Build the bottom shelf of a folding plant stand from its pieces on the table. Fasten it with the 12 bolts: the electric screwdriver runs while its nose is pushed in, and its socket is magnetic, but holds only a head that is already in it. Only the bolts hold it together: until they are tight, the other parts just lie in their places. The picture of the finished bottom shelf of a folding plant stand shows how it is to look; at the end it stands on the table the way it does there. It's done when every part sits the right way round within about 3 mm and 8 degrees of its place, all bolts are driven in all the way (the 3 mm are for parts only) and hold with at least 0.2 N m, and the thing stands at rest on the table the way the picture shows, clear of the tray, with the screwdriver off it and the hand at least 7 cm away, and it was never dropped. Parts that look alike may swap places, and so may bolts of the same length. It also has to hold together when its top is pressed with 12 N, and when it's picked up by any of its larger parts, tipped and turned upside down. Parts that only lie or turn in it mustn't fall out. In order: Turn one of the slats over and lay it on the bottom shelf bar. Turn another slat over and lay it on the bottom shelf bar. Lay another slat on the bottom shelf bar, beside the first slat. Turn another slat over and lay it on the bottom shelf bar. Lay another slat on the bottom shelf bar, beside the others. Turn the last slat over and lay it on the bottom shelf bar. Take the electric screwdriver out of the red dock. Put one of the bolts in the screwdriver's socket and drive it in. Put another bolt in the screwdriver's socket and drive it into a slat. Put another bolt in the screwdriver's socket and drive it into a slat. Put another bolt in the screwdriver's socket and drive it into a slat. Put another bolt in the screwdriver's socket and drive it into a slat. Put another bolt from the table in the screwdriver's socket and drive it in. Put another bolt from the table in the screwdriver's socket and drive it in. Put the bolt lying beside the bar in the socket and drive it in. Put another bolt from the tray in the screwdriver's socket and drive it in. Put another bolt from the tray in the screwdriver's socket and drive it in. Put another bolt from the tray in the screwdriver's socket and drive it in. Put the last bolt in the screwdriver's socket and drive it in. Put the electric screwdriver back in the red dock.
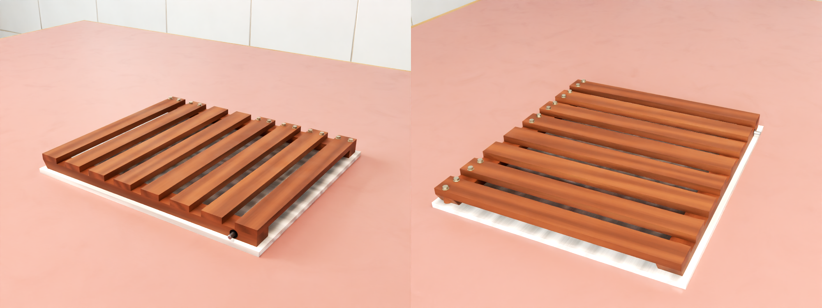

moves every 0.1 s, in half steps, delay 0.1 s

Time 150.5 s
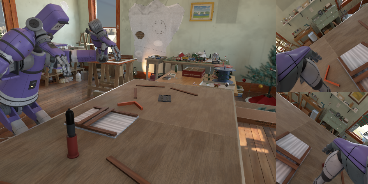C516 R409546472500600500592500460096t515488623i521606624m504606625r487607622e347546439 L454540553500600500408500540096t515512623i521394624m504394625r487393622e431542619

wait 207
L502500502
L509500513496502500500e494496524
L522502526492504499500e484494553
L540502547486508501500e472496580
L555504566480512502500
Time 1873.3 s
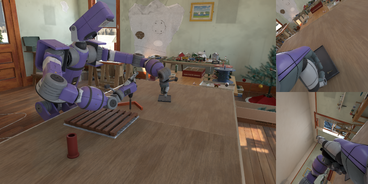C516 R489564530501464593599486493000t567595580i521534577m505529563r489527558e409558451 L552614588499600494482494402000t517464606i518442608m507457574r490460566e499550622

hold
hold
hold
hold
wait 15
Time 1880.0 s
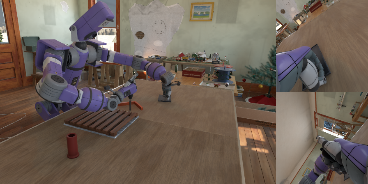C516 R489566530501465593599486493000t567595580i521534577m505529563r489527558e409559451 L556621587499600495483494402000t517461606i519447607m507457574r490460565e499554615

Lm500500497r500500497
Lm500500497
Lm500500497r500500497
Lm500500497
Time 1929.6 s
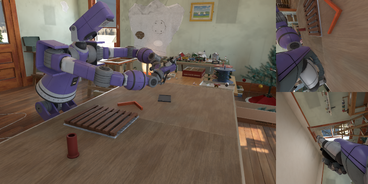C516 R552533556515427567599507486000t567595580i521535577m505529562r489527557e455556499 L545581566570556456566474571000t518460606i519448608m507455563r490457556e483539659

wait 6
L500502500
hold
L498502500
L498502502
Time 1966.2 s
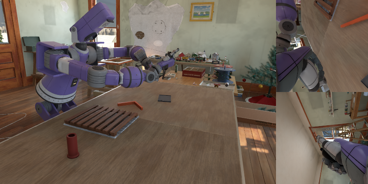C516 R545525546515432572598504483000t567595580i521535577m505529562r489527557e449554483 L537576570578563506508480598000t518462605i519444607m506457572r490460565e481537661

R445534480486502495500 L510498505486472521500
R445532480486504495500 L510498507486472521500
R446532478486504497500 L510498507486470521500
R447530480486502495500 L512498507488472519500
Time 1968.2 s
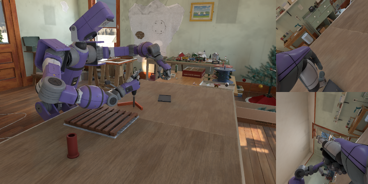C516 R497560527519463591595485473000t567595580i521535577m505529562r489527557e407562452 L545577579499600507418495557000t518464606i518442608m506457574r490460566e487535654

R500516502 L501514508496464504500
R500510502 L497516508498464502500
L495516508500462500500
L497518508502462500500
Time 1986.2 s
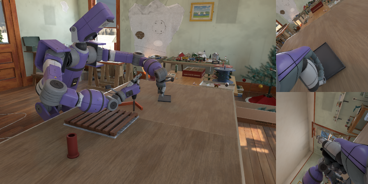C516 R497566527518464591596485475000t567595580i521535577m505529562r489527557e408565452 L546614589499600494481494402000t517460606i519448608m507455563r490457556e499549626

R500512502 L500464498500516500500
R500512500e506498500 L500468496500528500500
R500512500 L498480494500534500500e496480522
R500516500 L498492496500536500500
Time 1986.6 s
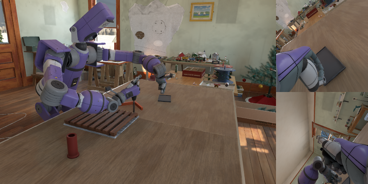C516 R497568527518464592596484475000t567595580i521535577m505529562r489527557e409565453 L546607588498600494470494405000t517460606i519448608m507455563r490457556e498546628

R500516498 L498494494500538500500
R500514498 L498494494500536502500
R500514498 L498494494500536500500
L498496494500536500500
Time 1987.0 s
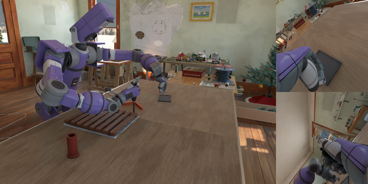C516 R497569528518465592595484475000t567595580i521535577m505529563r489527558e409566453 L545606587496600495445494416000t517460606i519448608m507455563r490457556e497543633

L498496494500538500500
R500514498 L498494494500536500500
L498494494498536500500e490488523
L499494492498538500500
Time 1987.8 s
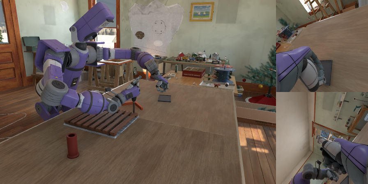C516 R497569528518465592595484475000t567595580i521535577m505529563r489527558e409565453 L544603585495600498409494458000t517460606i519448608m507455563r490457556e493541643

L498494494500536500500
L497494492498538500500
R500514496 L498492494498538502500
L498492494500536502500
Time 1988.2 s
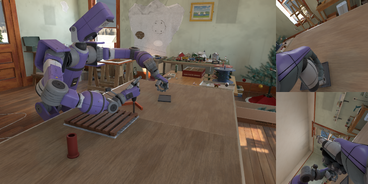C516 R497570528518465592595484475000t567595580i521535577m505529563r489527558e409565453 L543601583494600499401494488000t517460606i519448608m507455563r490457556e490540648

R500514498 L500492494500538500500e489490517
L500496494500538500500
L500496494500536500500
L498496494498536500500
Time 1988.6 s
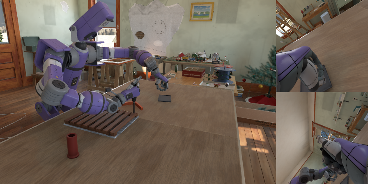C516 R497570528518465592595484475000t567595580i521535577m505529563r489527558e409565453 L543600582494600501401494516000t517460606i519448608m507455563r490457556e488539652

R500514498 L498494494498536500500
L498494494500536500500
L499494492500536500500
L499494492500538500500
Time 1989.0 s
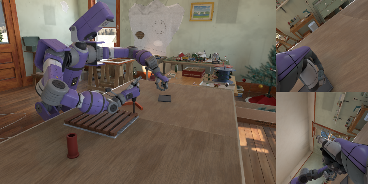C516 R497570528518465592595484475000t567595580i521535577m505529563r489527558e409565453 L542599581495600503409494542000t517460606i519448608m507455563r490457556e486539655

L498494494500536500500
L496494494500536500500
L494494494500538498500
L495496492500538494500
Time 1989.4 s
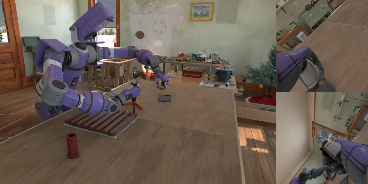C516 R497570528518465592595484475000t567595580i521535577m505529563r489527558e409565453 L542597579496600504424495565000t517460606i519448608m507455563r490457556e485539656

L495496490501536490500
L495496490503534488500e500494502
L495494490503534486500t504484490
R500512498 L493494489501532484500
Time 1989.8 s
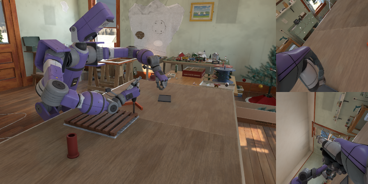C516 R497570528518465592595484475000t567595580i521535577m505529563r489527558e409566453 L541596577506600505444499583000t517460606i519448608m507455563r490457556e485539657

L493494489501532484500
L493498491501532482500
L493498489502530480500
L491498489502530480500
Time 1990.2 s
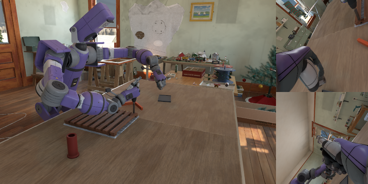C516 R497570528518465592595484475000t567595580i521535577m505529563r489527558e409566453 L539595575520598503466504594000t517460606i519448608m507455563r490457556e484539658

L493496489502530480500
L493496489501532482500
L493498491503532482500
L493498491502532480500
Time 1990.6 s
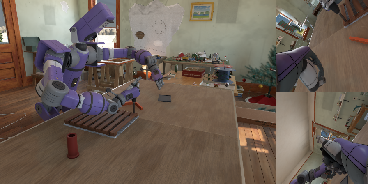C516 R497571528518465592596484475000t567595579i521535577m505529563r489526558e410566453 L538594573535594498489506599000t517460606i519448608m507455563r490457556e482540659

Rm500501497r499502497 L493498489502530480500
L495498490502532480500e498496502
L495498490502532480500
L495498490502530480500
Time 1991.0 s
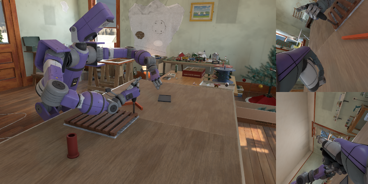C516 R497570528518465592596484475000t567595579i521535577m505529563r489527557e409566453 L537593571546588491510504599000t517460606i519448608m507455563r490457556e482540660

L493500489503530482500
L495496490501530482500
L497496490502532480500
L497498492502532480500
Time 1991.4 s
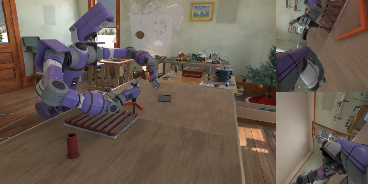C516 R497571528518465592595484475000t567595579i521535577m505529563r489527557e409566453 L536592568555581481533500594000t517460606i519448608m507455563r490457556e481541661

L495498492502530480500
L495500492504532480500
L495498492504532480500
L497498492502532480500
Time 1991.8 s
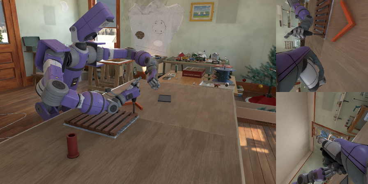C516 R497570528518465592595484475000t567595579i521535577m505529563r489527557e409566453 L535591565561572467556490582000t517460606i519448608m507455563r490457556e481542661

L497498492502530480500
L496500494501528484500
L498498494501522486500
L498498496501514490500
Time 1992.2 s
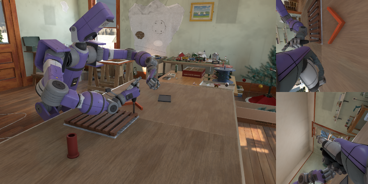C516 R497571528518465592595484475000t567595579i521535577m505529563r489527557e409566453 L534590564562564454570481569000t517460606i519448608m507455563r490457556e482544660

hold
hold
L502502500
hold
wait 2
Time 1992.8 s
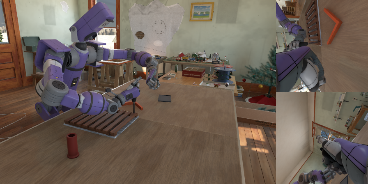C516 R497571528518465592595484475000t567595579i521535577m505529563r489527557e409566453 L534590563562562452572479566000t517460606i519448608m507455563r490457556e482544660

hold
R500508498
R498506498502498502500
R498502498502496502500
R498500498502494500500
R500500498
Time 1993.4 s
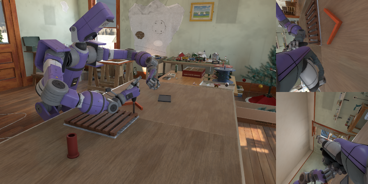C516 R497570528517465592596484477000t567595579i521535577m505529563r489527557e409565453 L534590563562562452572479566000t517460606i519448608m507455563r490457556e482544660

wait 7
R500502500
R500498500
R500496498
R500494500
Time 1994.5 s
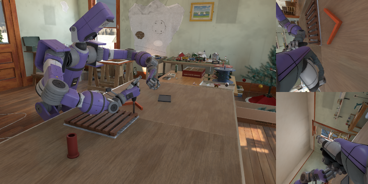C516 R497569528515465592596484478000t567595579i521535577m505529562r489527557e410565453 L534590563562562452572479566000t517460606i519448608m507455563r490457556e482544660

hold
hold
R500498500
hold
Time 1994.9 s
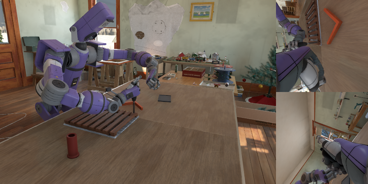C516 R497569527515464592596484478000t567595580i521535576m505529562r489527557e410565453 L534590563562562452572479566000t517460606i519448608m507455563r490457556e482544660

hold
hold
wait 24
Lt504485491
hold
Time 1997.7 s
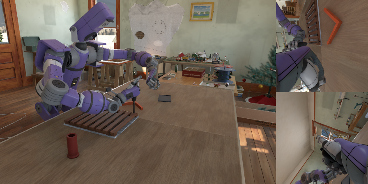C516 R497569527515464592596484478000t567595580i521535576m505529562r489527557e410565453 L534590563562562452572479566000t517460606i519448608m507455563r490457556e482544660

hold
hold
hold
hold
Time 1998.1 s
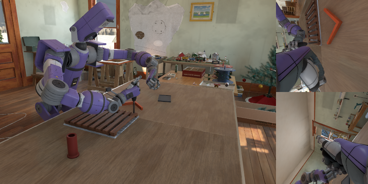C516 R497569527515464592596484478000t567595580i521535576m505529562r489527557e410565453 L534590563562562452572479566000t518460606i519448608m507455563r490457556e482544660

hold
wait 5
R500488500
R502476502
R510454503500500502500
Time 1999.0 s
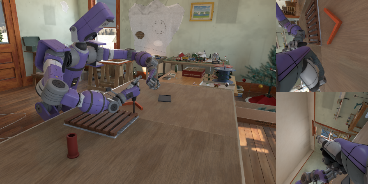C516 R497568527515464592596485478000t567595580i521535576m505529562r489527557e410564453 L534590563562562452572479566000t518460606i519448608m507455563r490457556e482544660

R519436508504500502500
R545438516510500503500
R570452527516500505500
R582464530517500507500e571504538
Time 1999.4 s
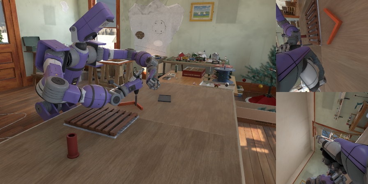C516 R500558528516462591596486478000t567595580i521535576m505529562r489527557e413562453 L534590563562562452572479566000t518460606i519448608m507455563r490457556e482544660

R586464531519500508500 L500500500500502500500e502492500
R586464531517502507500 Li504515488
R586464529517502509500
R586464529519502510500e566494559 Lt503485490
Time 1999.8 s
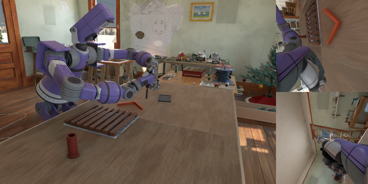C516 R520549535517450585597495477000t567595580i521535576m505529562r489527557e428563462 L534590563562562451573479565000t518460606i519448608m507455563r490457556e482543660

R586466529519502510500
R584466527519502508500
R586466525519502508500
R588462527519502510500
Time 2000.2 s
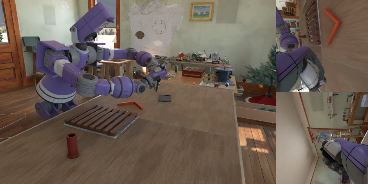C516 R538541541520439577597503477000t567595580i521535576m505529562r489527557e441562475 L534590563562562451573479565000t518460606i519448608m507455563r490457556e482543660

R584466529517502509500 Lt502485490
R574474530517502507500
R562488531515502507500
R538510531510502507500
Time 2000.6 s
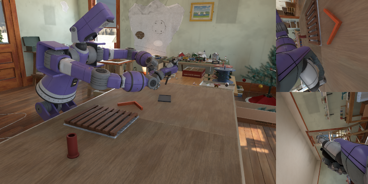C516 R555534547523430568597511478000t567595580i521535576m505529562r489527557e453557494 L534590563562562452573479565000t518460606i519448608m507455563r490457556e482543660

R514528531504502504500
R500534524
R495526518
R495516510
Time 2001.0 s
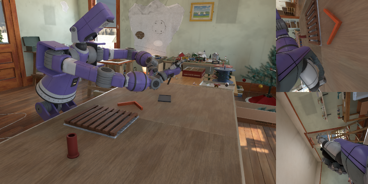C516 R560538553525428564596514478000t567595580i521535576m505529562r489527557e456559504 L534590563562562451573479565000t518460606i519448608m507455563r490457556e482543660

R498506504502500500500e502498504
hold
hold
hold
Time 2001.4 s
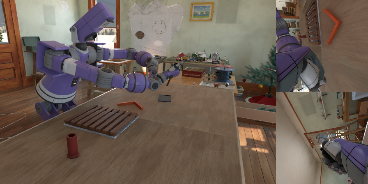C516 R559540554526427564596515478000t567595580i521535576m505529562r489527557e456560505 L534590563562562451573479565000t518460606i519448608m507455563r490457556e482542660

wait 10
Li504516488
hold
hold
hold
hold
hold
hold
hold
Lt501485491
hold
hold
hold
hold
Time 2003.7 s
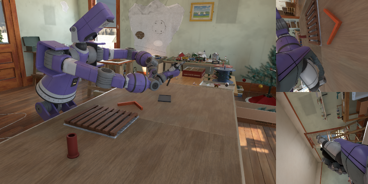C516 R559540554526427564596515478000t567595580i521535576m505529562r489527557e456560505 L534590563562562451573479565000t518460606i519448608m507455563r490457556e482543660

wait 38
Lt500485490
hold
Li504516487
hold
Lt501485491
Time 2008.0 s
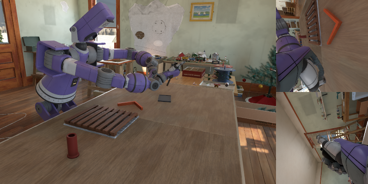C516 R559540554526427564596515478000t567595580i521535576m505529562r489527557e456560505 L534590563562562451573479565000t517460606i519448608m507455563r490457556e482543660

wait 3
L502500500
L512502503
L523504508
L539506513
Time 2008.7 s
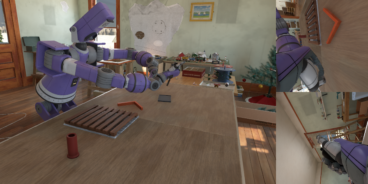C516 R559540554526427564596515478000t567595580i521535576m505529562r489527557e456560505 L536590563562562451573479565000t517460606i519448608m507455563r490457556e482543659

L553506514502500500500
L553504512
L546500508
R500498502 L530490500
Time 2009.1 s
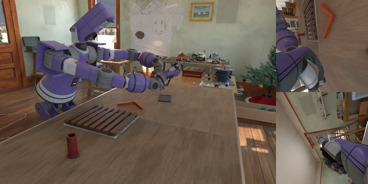C516 R559540554526427564596515478000t567595580i521535576m505529562r489527557e456560505 L545592566561563452573479565000t517460606i519448608m507455563r490457556e485544656

L514484495500500500500
L506484494500506502500
R500498500 L502490496498510506500
L502494498498510506500
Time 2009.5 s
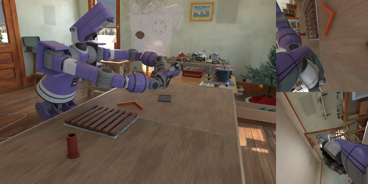C516 R559540554526427564596515478000t567595580i521535576m505529562r489527557e456560505 L549589565559563450575480563000t517460606i519448608m507455563r490457556e487544652

L500494496498510506500
L500494496500504502500
hold
L500498500500498498500
